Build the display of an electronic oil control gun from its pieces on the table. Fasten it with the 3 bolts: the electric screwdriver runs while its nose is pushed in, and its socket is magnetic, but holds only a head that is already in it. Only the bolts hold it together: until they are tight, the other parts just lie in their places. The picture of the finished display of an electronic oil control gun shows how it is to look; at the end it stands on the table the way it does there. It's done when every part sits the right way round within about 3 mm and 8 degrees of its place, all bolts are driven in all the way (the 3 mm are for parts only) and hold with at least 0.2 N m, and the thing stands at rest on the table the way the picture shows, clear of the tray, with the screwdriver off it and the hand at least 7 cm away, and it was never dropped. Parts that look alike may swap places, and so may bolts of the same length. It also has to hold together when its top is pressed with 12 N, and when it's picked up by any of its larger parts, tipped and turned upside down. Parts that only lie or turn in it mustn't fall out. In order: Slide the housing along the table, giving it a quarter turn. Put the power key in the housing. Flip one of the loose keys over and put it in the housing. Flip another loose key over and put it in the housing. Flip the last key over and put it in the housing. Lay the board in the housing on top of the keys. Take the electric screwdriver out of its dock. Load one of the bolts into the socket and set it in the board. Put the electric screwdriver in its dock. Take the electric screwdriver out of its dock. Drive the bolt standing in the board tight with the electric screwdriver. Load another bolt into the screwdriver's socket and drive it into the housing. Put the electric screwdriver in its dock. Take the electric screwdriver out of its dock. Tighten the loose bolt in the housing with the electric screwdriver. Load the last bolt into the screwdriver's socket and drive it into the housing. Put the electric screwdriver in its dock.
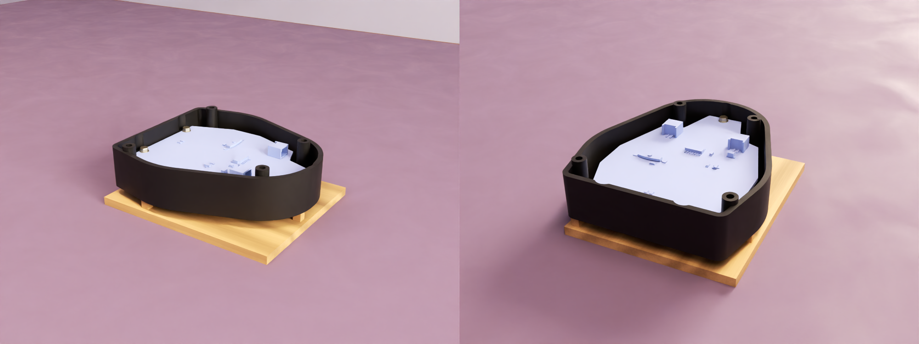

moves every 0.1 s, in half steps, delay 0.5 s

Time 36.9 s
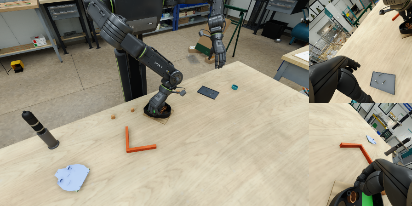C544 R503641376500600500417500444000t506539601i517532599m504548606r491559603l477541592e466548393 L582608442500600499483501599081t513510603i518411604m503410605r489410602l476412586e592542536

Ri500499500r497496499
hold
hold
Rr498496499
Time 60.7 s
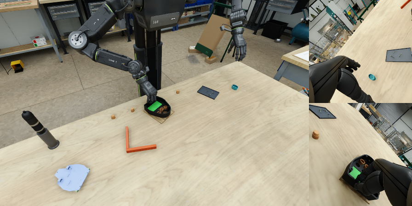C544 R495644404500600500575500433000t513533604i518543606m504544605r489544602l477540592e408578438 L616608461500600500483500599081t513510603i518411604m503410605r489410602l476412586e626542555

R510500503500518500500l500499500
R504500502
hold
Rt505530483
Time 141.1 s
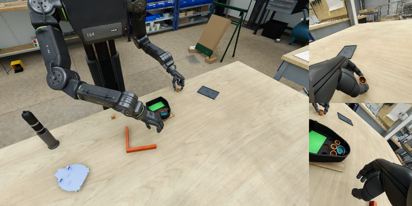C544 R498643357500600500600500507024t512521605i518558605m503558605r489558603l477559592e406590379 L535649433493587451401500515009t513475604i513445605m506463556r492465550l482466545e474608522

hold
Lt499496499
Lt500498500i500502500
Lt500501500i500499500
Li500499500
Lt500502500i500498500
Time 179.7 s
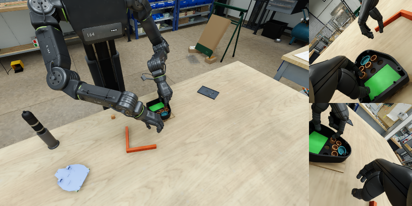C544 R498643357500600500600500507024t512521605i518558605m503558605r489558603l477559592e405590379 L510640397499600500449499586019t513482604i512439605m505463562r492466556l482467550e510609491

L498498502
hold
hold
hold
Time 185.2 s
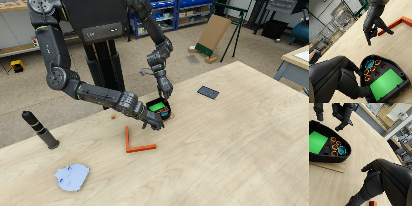C544 R498643357500600500600500507059t512490603i513587604m505537565r491533560l482532555e405590379 L510635397499600501449499586019t513482604i512439605m505463562r492466556l482467550e514606490

L504494504500502500500
L517480513500508500500
L534464526500514500500
L552446537500520500500e580434541
L563434546500526500500e609394553
L569428551500528500500e608374559
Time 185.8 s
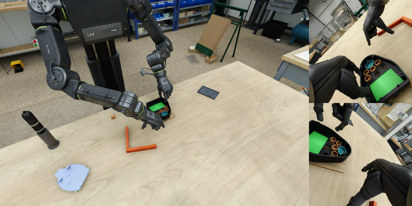C544 R498643357500600500600500507060t512489603i513587604m505537562r492533556l482532550e406590379 L510635397499600501449499586019t513482604i512439605m505463562r492466556l482467550e515606490

L571426553500528500500
L569426553500528500500
L563430550500528500500
L553440542500524500500
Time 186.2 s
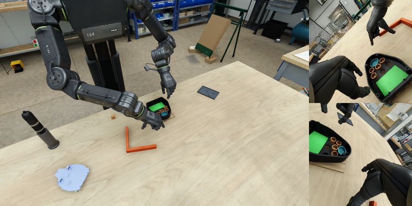C544 R498643357500600500600500507060t512489603i513587604m505537562r492533556l482532550e405590379 L517628402500600500457499590019t513482604i512439605m505463562r492466556l482467550e527596497

L540454531500518500500
L523472516
hold
hold
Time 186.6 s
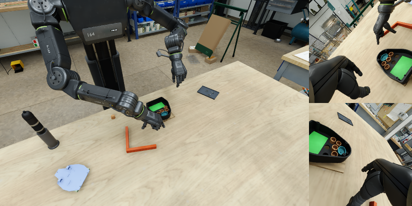C544 R498643357500600500600500507060t512489603i513587604m505537562r492533556l482532550e406590379 L528617410500600500471500596019t513482604i512439605m505463562r492466556l482467550e538579506

hold
hold
hold
hold
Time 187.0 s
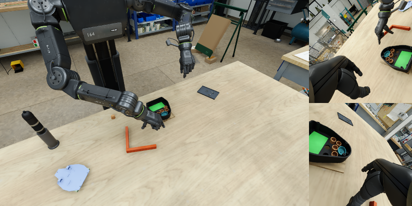C544 R498643357500600500600500507060t512489603i513587604m505537562r492533556l482532550e405590379 L536608416500600500483500599019t513482604i512439605m505463562r492466556l482467550e543562513

R498496500
R498482500
R496466502t501504502i500497501
R489448513496494498500t501510502i500492501
R478442527492488495500t500513501i500488501
R463456544484480493500t500511500i500490500
R452480559480474493500t500509499
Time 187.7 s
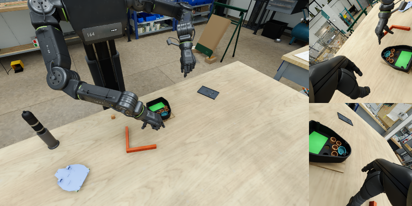C544 R498642357500600500600500507060t512489603i513587604m505537562r492533556l482532550e405590378 L537608416500600500483500599019t513482604i512439605m505463562r492466556l482467550e543562513

R445500569477470490500t500511500i500494499
R443506570477470490500t500511500i500490500
R441508570477468490500t500504500i500490500
R441508570477468490500t500502500i500495500
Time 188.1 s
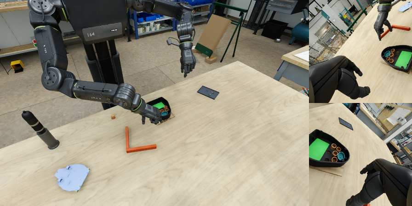C544 R496634359502600496599498511043t513501605i513576607m505537562r492533556l482532550e402589377 L537608416500600500483500599019t513482604i512439605m505463562r492466556l482467550e543562513

R441510570475468490500t500502500i500497500
R441510570475468490500t500499500i500498500
R443510570475468490500t500505499i500492498m500500499r500501499
R443510568477468490500t500502500i499500500m500499500r500501500
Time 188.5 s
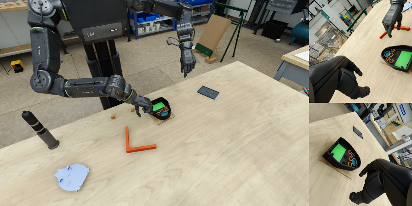C544 R486633372511598481595496531025t513514605i513565606m505537562r492533556l482532550e386594377 L537608416500600500483500599019t513482604i512439605m505463562r492466556l482467550e543562513

R448508563479470491500m500500501
R454506553482474493500m500500501
R470504534488484495500i500501500
R485502517
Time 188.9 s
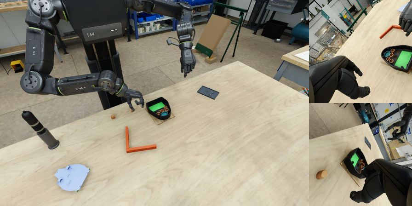C544 R476635384522592468587497550022t513514604i513561605m505537562r492534555l482532550e373596380 L536608416500600500483500599019t513482604i512439605m505463562r492466556l482467550e543562513

hold
hold
L498498502
hold
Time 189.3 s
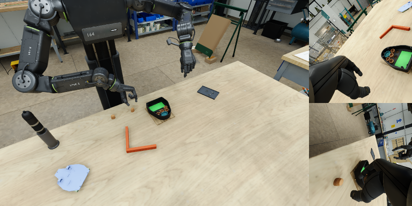C544 R469636393532587462578499563021t513516605i512562606m505536563r492534555l482532550e365596382 L536608416500600500483500599019t513482604i512439605m505463562r492466556l482467550e543562513

hold
hold
hold
hold
hold
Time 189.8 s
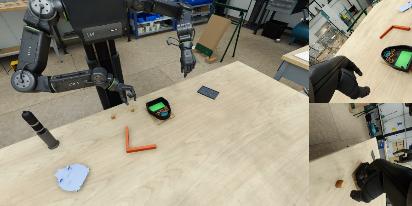C544 R468636393532587462577499563021t513516605i513562606m505536563r492534555l482532550e364596383 L536608416500600500483500599019t513482604i512439605m505463562r492466556l482467550e543562513

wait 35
R496510500500498500500
R494524498500494500500
R492540497500490500500
R490550497500490500500
R492548499500490500500
R492542499
R496532500
R498526502
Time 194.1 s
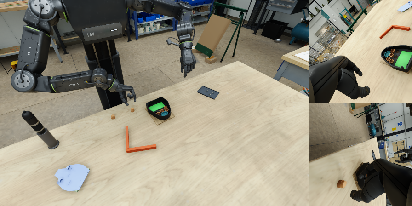C544 R468639393533587462576500565021t513516605i513562606m505536563r492534555l482532550e364595382 L536608416500600500483500599019t513482604i512439605m505463562r492466556l482467550e543562513

R498516502
hold
hold
Rt500502500i500498500
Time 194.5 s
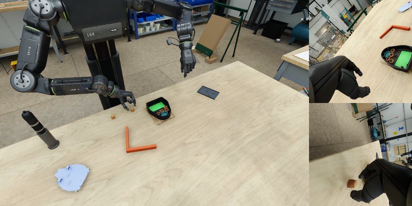C544 R467647393535587464572500569021t513516605i513562606m505536563r492534555l482532550e364596383 L536608416500600500483500599019t513482604i512439605m505463562r492466556l482467550e543562513

Rt500507500i500492500
Rt500512500i501489500
Rt500505499i501495499m500500499r500500499
Rt500507498i501493498m500500497r500500497l500500498
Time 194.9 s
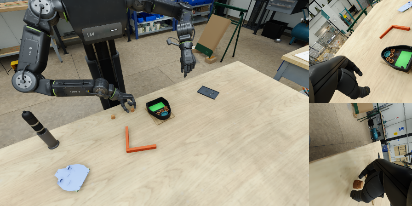C544 R467650393535587464572500569021t513516605i513562606m505536563r492534555l482532550e364596383 L536608416500600500483500599019t513482604i512439605m505463562r492466556l482467550e543562513

Rt500506498i500493498l501500498
Ri500494499m500500497l501500498
Rm500500497r500500498l501500498
Rt501506499r500500498
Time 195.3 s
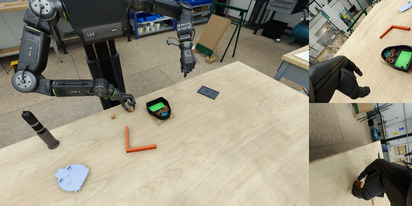C544 R467650393535587464572500569008t513524605i513554606m505536563r492534555l482532550e364596383 L536608416500600500483500599019t513482604i512439605m505463562r492466556l482467550e543562513

Rm500500497r500500498
Rr500501498l500501499
hold
Rt500505499i501495499l500501499
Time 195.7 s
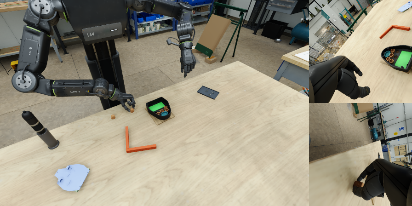C544 R467650393535587464572500569007t513525604i513552605m505537559r492534552l483533547e364596383 L536608416500600500483500599019t513482604i512439605m505463562r492466556l482467550e543562513

hold
hold
R498496500i500494498
R500488500504502500500t500506499
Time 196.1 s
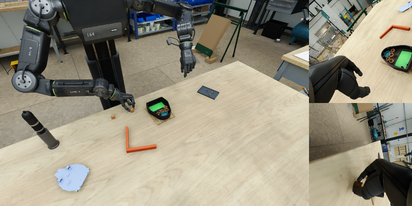C544 R467650393535587464572500569006t513526604i513552605m505537556r492535550l482533546e364596383 L536608416500600500483500599019t513482604i512439605m505463562r492466556l482467550e543562513

R500482500510504505500
R500484498519510509500i501495499
R500488498527516512500t501506498
R500492496533520514500i500497499
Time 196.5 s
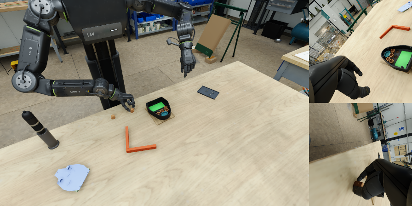C544 R467650393535587464572500569006t513526604i513552605m505537556r492535550l482534545e364596383 L536608416500600500483500599019t513482604i512439605m505463562r492466556l482467550e543562513

R500492498535522514500t500502500
R498500502494498498500t500501500
Ri500499500
hold
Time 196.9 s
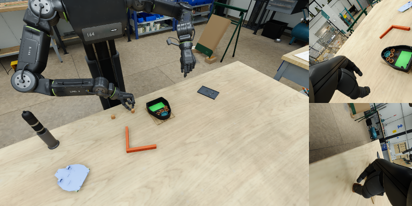C544 R467647393529591471576496565000t513531603i514547604m505537556r492535550l482534545e365595382 L536608416500600500483500599019t513482604i512439605m505463562r492466556l482467550e543562513

hold
Ri500499500
Rt499495502i499505502m500499504r500497504l501498503
hold
